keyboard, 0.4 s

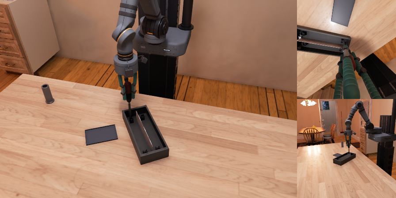R -97 716 885, 0 100 -1, -96 1 27, 32. Base. Camera 886, 0 64 77, 100 1 0

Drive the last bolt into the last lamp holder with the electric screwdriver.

> f3 x32
